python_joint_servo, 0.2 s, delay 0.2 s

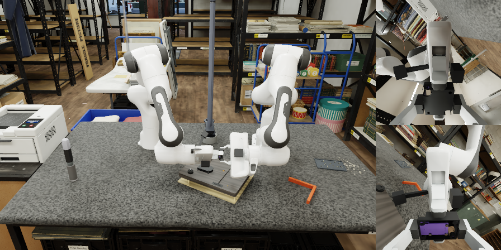R joints 0 25 23 125 103 72 -17, 541 17 228, 0 100 0, 71 0 70, 49. L joints 3 22 14 128 102 79 -107, 541 30 229, 1 -100 1, 70 0 -71, 38. Camera 1585 -92 879, -90 -3 -44, -3 100 0
right.servo_j([-0.006, 0.443, 0.398, 2.183, 1.803, 1.252, -0.303])
right.gripper.move(0.049)
left.servo_j([0.049, 0.390, 0.236, 2.242, 1.776, 1.376, -1.865])
left.gripper.move(0.038)

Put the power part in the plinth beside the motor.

right.gripper.move(0.065)
left.gripper.move(0.000)
